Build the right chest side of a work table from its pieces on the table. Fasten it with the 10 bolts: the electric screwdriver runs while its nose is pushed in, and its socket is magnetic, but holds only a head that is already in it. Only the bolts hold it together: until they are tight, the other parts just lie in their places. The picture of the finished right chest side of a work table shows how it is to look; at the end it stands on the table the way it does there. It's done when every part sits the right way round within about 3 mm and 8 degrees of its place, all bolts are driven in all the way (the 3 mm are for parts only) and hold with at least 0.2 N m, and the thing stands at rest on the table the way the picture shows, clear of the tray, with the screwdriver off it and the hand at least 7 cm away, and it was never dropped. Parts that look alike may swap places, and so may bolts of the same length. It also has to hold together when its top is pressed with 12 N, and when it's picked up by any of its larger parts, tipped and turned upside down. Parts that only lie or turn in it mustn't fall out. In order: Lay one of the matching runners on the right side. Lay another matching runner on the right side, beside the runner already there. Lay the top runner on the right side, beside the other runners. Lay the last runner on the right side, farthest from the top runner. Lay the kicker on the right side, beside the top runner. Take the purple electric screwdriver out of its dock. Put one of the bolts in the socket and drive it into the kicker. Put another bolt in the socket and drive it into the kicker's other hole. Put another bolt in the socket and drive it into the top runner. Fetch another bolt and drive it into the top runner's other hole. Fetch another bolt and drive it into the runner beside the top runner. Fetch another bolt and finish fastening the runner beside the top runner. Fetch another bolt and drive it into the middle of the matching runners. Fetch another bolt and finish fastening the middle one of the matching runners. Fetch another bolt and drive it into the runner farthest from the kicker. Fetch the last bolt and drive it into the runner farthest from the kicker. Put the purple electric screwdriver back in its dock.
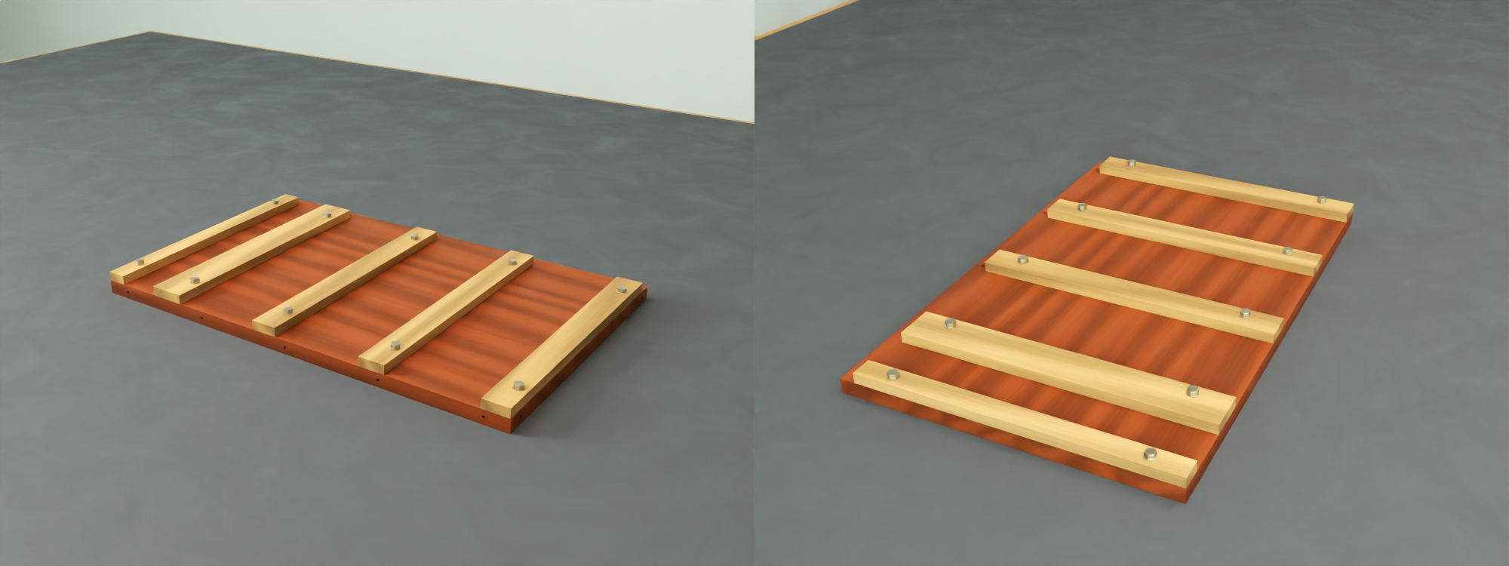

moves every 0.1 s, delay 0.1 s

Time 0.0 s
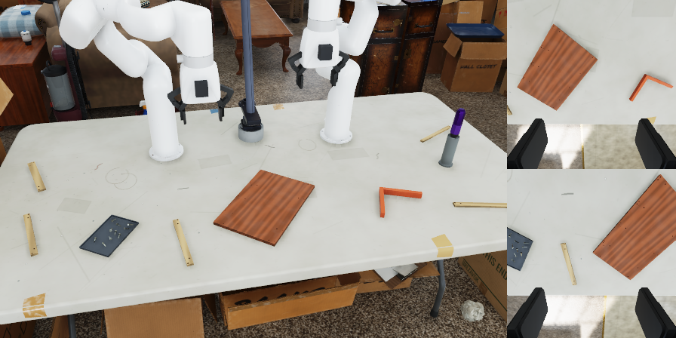C535 R464645509500600500598500518089e380592573 L543630534500600500598500518089e596581626

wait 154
R500502499500502500500
R499505496500506500500
R497511493500512500500
R495518489500518500500
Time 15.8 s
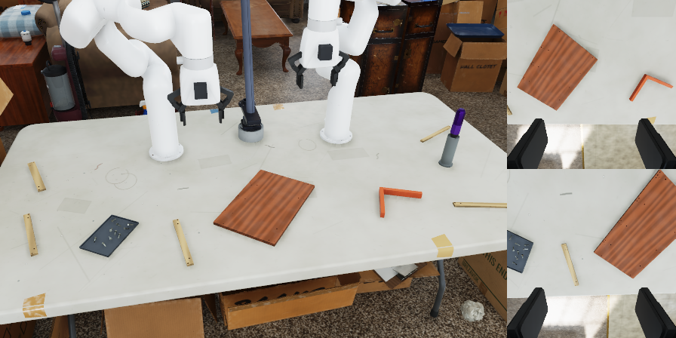C535 R464646508500600500599500512089e380592574 L543630534500600500598500518089e596581626

R494523485500524500500
R493526482500528500500
R494528482500530500500
R494527482499531499500e515493502
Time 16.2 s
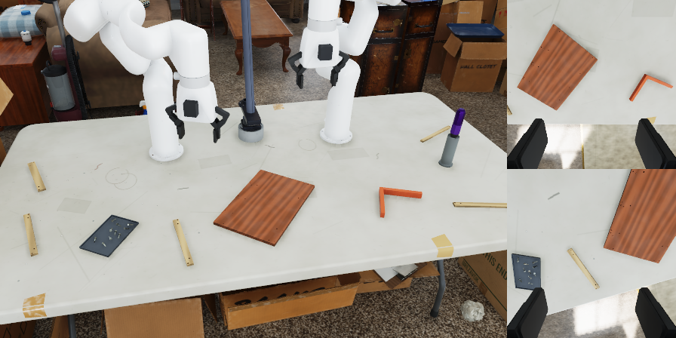C535 R461658500499600501595501469089e387588576 L543630534500600500598500518089e596581626

R495527482499531499500
R494530482500531500500
R495530482499530500500
R493529481499531499500
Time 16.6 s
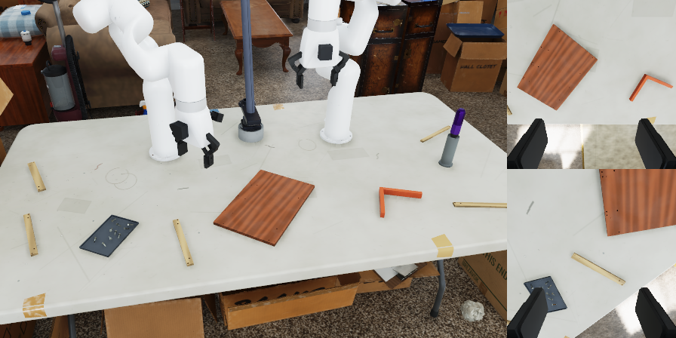C535 R459669494499600501575501434089e394585576 L543630534500600500598500518089e596581626

R494529482499531499500e534493497
R496528483500529500500e540494497
R496526483499529500500e529499491
R495524481498530499500
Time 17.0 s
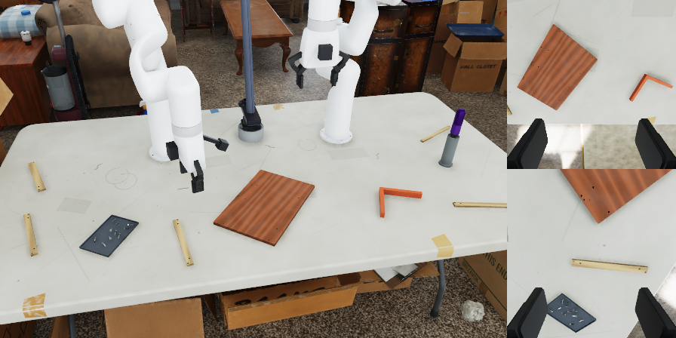C535 R456681487499600501539502408089e410582575 L543630534500600500598500518089e596581626

R493528480499531499500
R496531481499531500500
R496530483499529500500
R496524485499524500500
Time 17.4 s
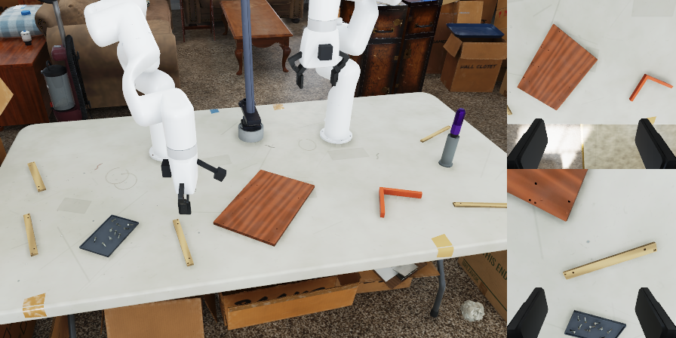C535 R453693478500600501493501400089e407585564 L543630534500600500598500518089e596581626

R496518489499519500500
R498512492499513500500
R499508496500508500500
hold
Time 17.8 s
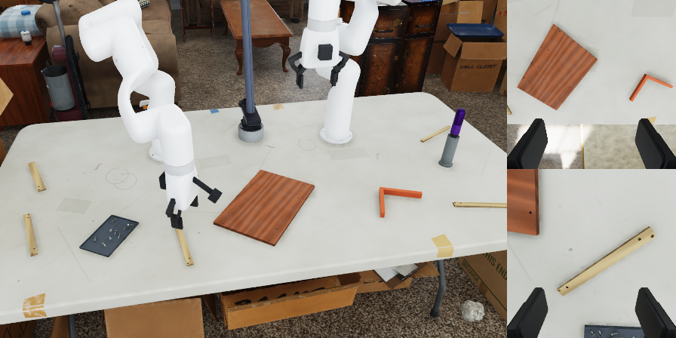C535 R452700474500600501468501405089e405590556 L543630534500600500598500518089e596581626

R501501500
hold
hold
hold
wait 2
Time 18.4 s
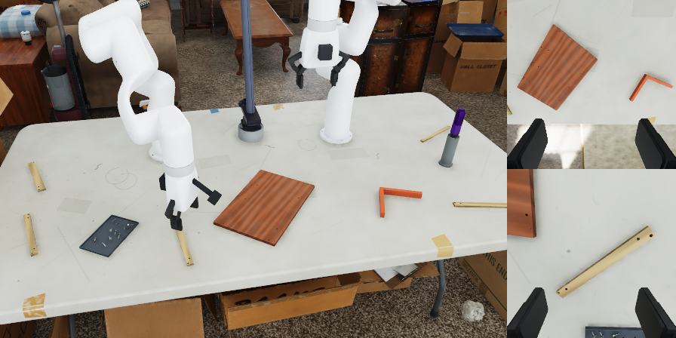C535 R452700474500600500467500406089e405590555 L543630534500600500598500518089e596581626

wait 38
Re505498502
Re512496504
Re515495505
Re514496505
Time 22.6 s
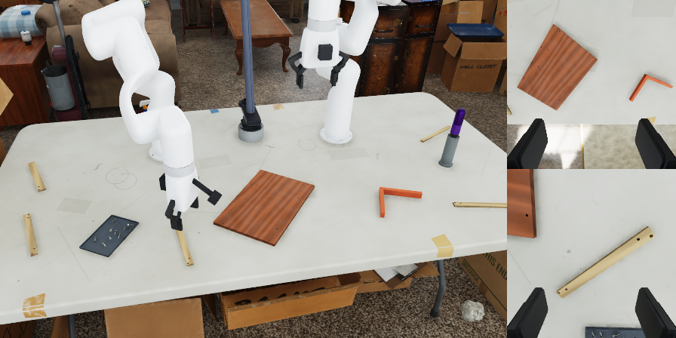C535 R452701474500600501467500406089e409589556 L543630534500600500598500518089e596581626

R500499500
hold
R500500500
hold
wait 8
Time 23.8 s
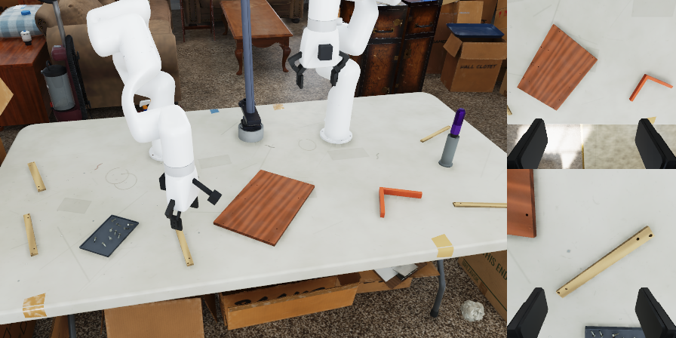C535 R452700474500600500467500406089e411588557 L543630534500600500598500518089e596581626

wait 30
R500500499500498500460
R500501498500494500460
R500501496500488500460
R501502494500481500460
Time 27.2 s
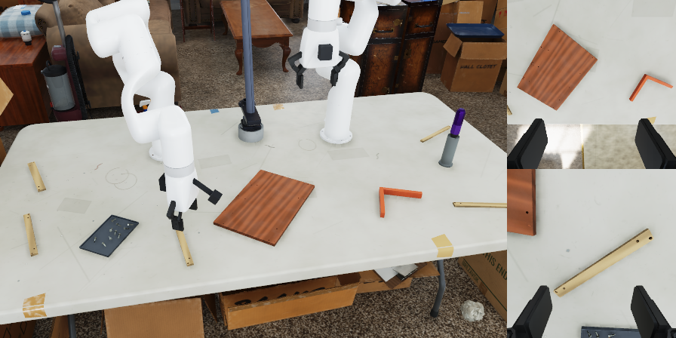C535 R452701473500600500473500404077e410588556 L543630534500600500598500518089e596581626

R501502492500475500463e496505492
R500503491500471500500
R501503490500469500500
R500504491500469500500
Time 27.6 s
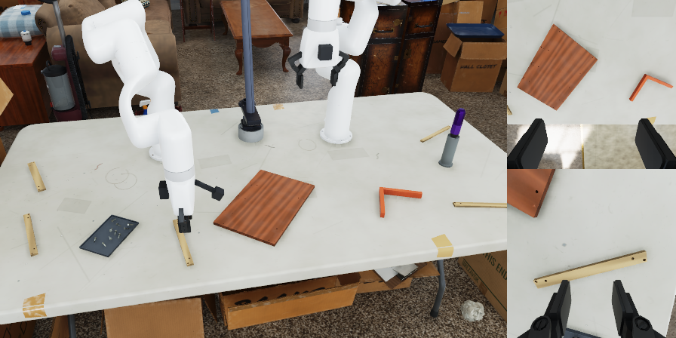C535 R452702469500600500518500402036e406592551 L543630534500600500598500518089e596581626

R501504491500469500500e493508490
R501504491500468500500
R501505492500469500500
R501506492500469500500
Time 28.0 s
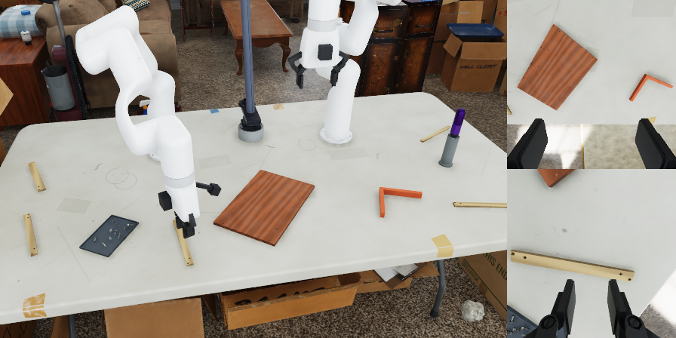C535 R452704466500600501557501418035e404595548 L543630534500600500598500518089e596581626

R502505492499469500500e494509490
R501507493500468500500
R500507492500468500500
R500507494500469500500e493510491
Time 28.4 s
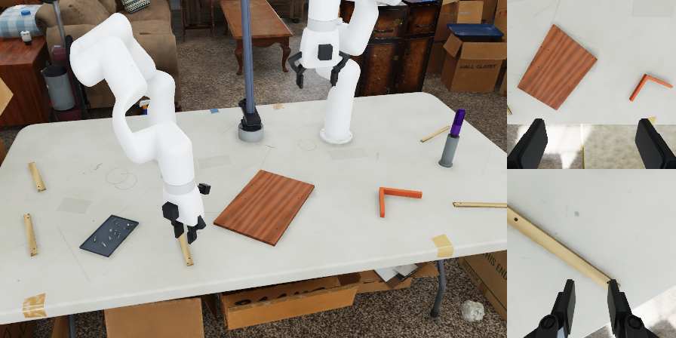C535 R453706462500600500589500454035e400599543 L543630534500600500598500518089e596581626

R501507494500469500500
R501508495500468500500
R500509495500469500500e494511492
R500508495500471500500
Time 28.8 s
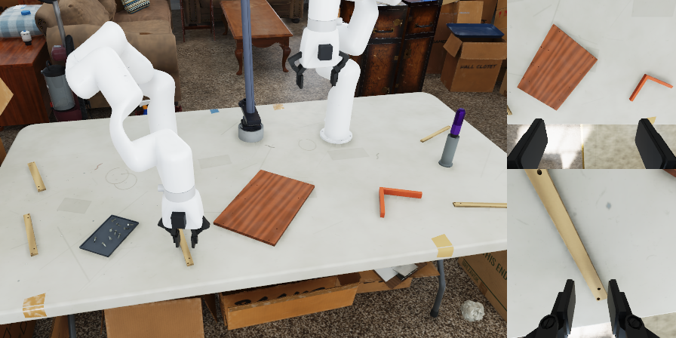C535 R453710460500600500600500500035e396605539 L543630534500600500598500518089e596581626

R502509497500474500500
R499511497500482500500
R500510497499490500500
R500511500
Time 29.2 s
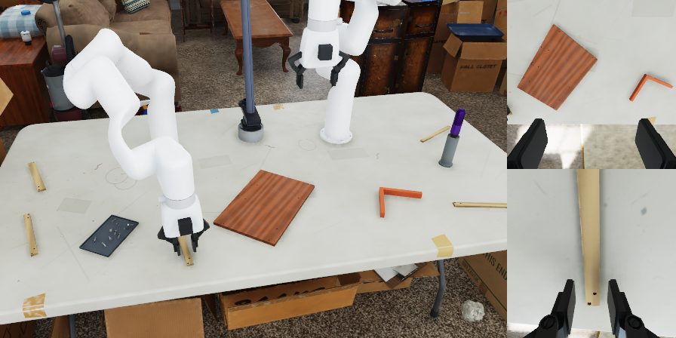C535 R453714458500600500594500533035e394609536 L543630534500600500598500518089e596581626

R500509501
R500506500
R501504500500500500465
hold
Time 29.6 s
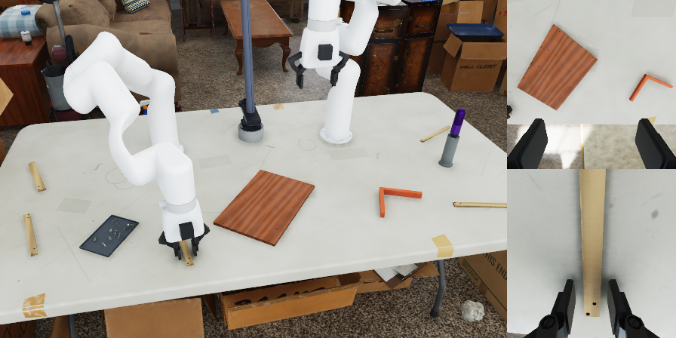C535 R453717458500600500594500534035e394611535 L543630534500600500598500518089e596581626

hold
hold
hold
hold
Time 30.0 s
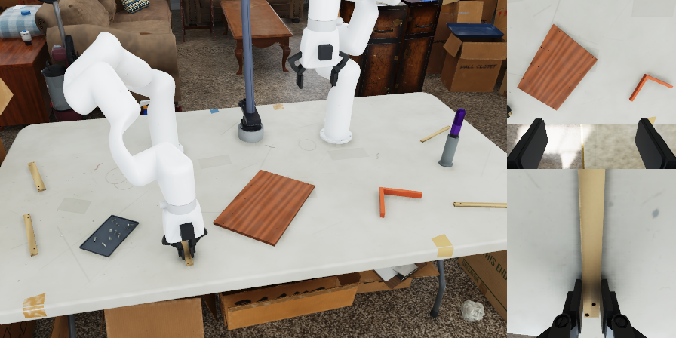C535 R453717458500600500594500534017e394612534 L543630534500600500598500518089e596581626

hold
hold
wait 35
R500498500 L500500500500499500460
R500492501 L499501500500495502460
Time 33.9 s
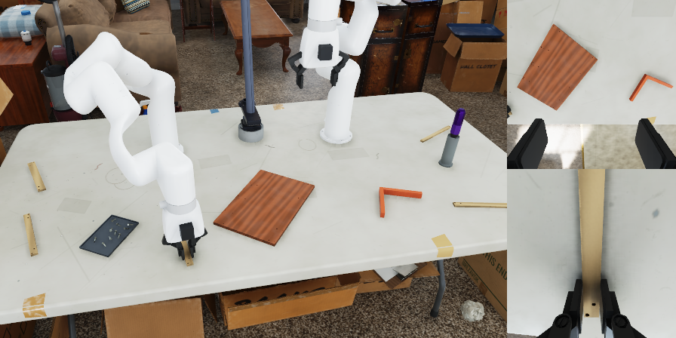C535 R453717458500600500594500534017e394611534 L543630534500600500598500519089e596581626

R501484501501504498500e501491507 L497503499500490504460
R503478504502513495500 L495506498499483506460
R503476507503521493500 L494508498500477508468
R504478510504526492500 L493509498501473510500
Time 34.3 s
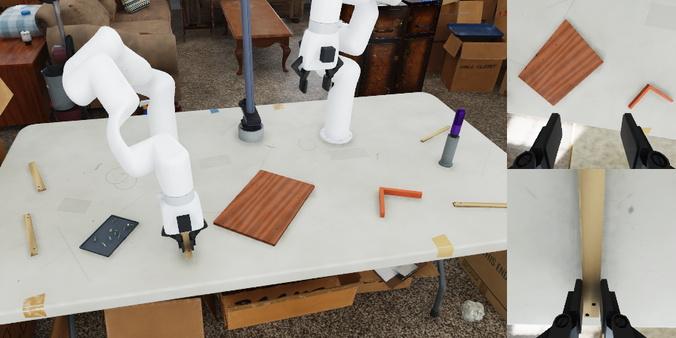C535 R454709460506600501598494517017e393607539 L541633534491600499590508542054e597582627

R507480511505529491500 L493510498502471511500
R508483513506530490500e495488515 L493510498502471512500
R507485513508530490500 L493510498503471512500
R509485514509530491500 L492510498505471512500
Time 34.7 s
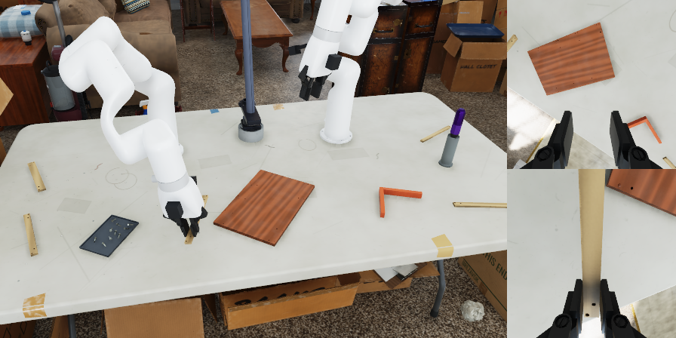C535 R457701465521598504594481472017e391601545 L538637533476597496562519576040e599583632

R509486514510530491500 L492510498506471512500
R510486516511529491500 L494510498507471513500
R508487516512528491500e497491515 L494509499508473513500
R510487517513528491500 L493511499510472513500
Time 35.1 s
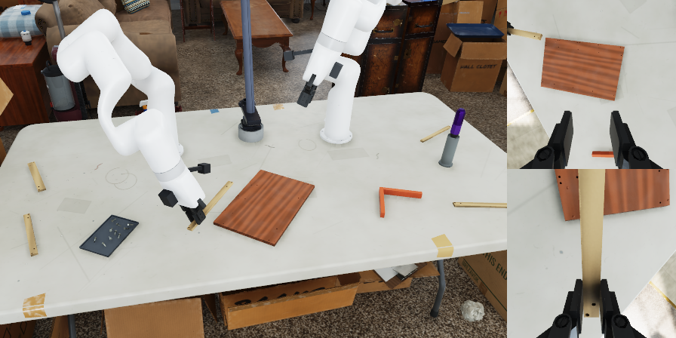C535 R461695472535593506569478431017e389597552 L535641532461592493520516597040e600584635

R510487516514527492500 L492510498510474513500
R508488516516527493500 L493510498511474513500
R509488516516526492500 L493510498512474513500
R509488517517526492500e498493514 L492509498514474514500
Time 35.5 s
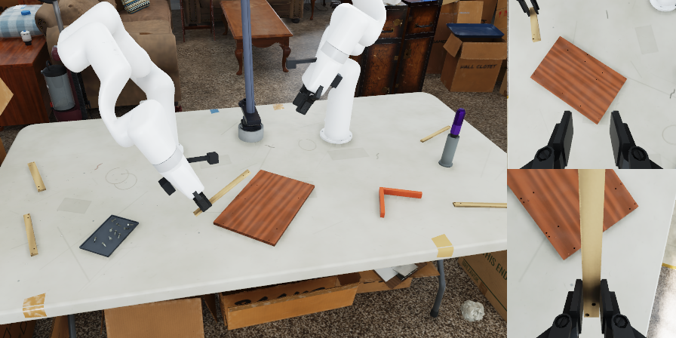C535 R465689479549587509533491406017e388594558 L531646531448585490479498598040e599584637

R510488517518525493500 L492509498515476514500
R510488517519524493500 L493509498515477514500
R508489517520524493500 L493510499516477514500
R509488516522524493500 L493509498517477514500
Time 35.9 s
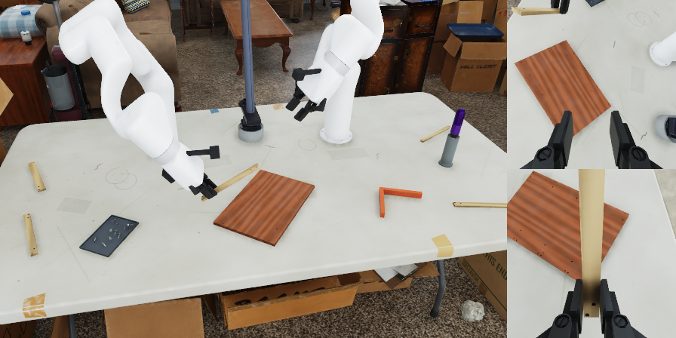C535 R469684486562578511496517401017e387591564 L528650531435575488450469581040e599584637

R510487517523522493500 L492509498518478515500
R509488517522521493500 L492509498519480515500
R509488516523521494500 L493509498520481515500e502499492
R510488517525520494500 L493510499520481515500
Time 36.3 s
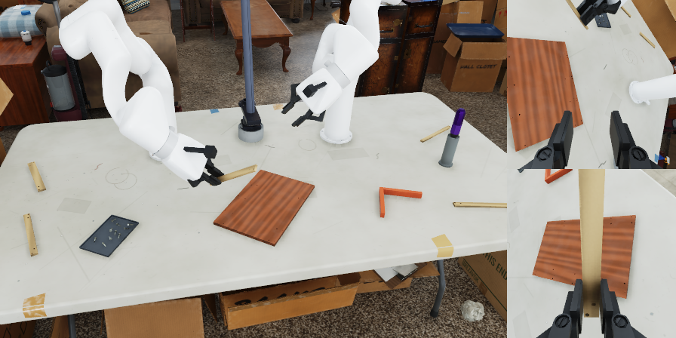C535 R473679493572568513471546416017e386590568 L525653530425565487439441553040e598583636

R509488516525518494500 L493509499520482514500
R509488516526518494500e499498510 L492509498522484515500
R509488516526517494500 L492508497523484515500
R509488517527516494500 L493510498523485515500
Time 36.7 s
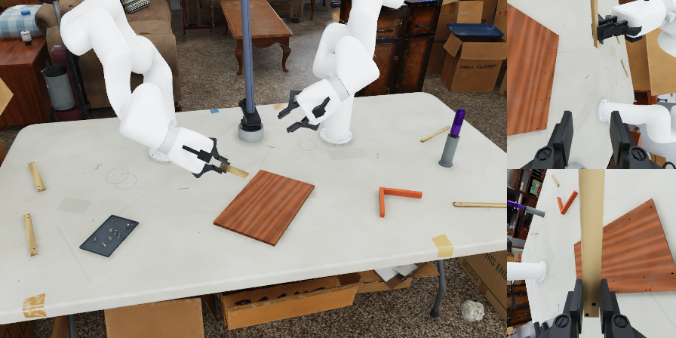C535 R478674500581556515457576451017e386589573 L522657529416552485446417513040e598583632

R508488517527515494500 L493509498523487515500
R510487517528513495500 L493509498524487516500
R510487516528512495500 L492507498524488516500
R509487517530512495500 L493508498525489516500
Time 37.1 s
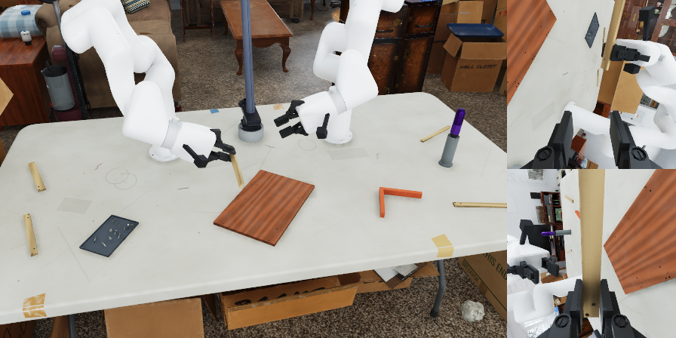C535 R482668508590541517458591501017e384589578 L518662528408536483471410467040e593581624

R508488517530511495500 L493508498526491516500
R509487517530510495500 L493508498526492516500
R509487517530509495500 L492508497526493516500
R509487518531507495500 L492509497526494516500
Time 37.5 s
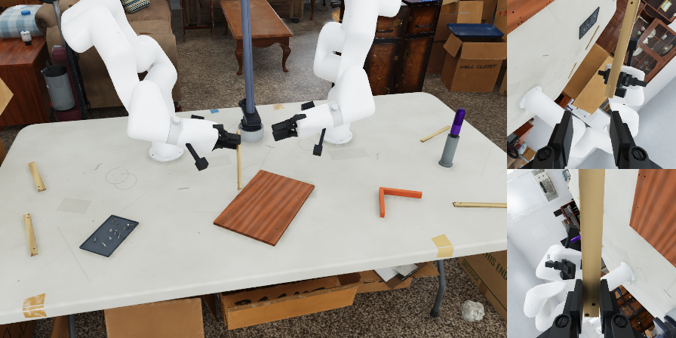C535 R486663514594528518467584543017e383589580 L515665527404523482494424435040e588580617

R509488517531506495500e492504502 L491508498526495516500
R509488517531505495500 L491507498526496516500
R508489517530504495500 L491506498523498514500
R507490515528503496500 L492506498519499512500
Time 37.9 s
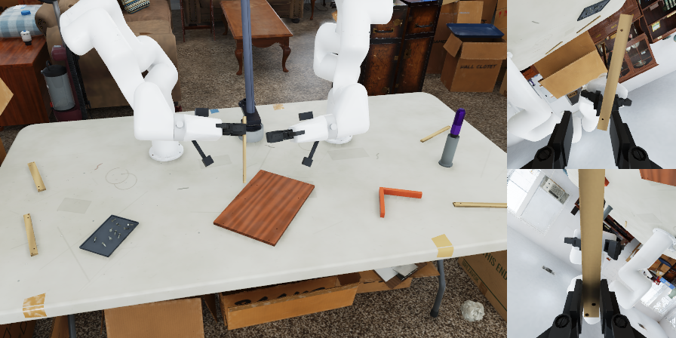C535 R490657522597512519478557579017e380590582 L511668526402508482513456411040e578581607

R506491512523502496500 L492504498513499509500
R504493508516501497500 L492502499507500505500
R503495505511500498500 L492500499503500502500
R502497503507500499500
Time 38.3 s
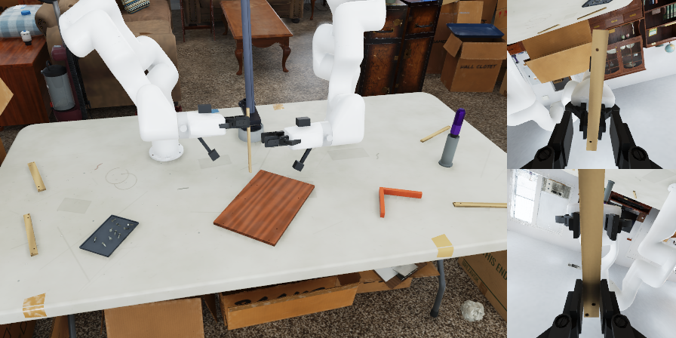C535 R492654526598501518482530594017e379591583 L507669525402500482518474405040e571583600

R501499502504500499500
L500500500500500500500
hold
hold
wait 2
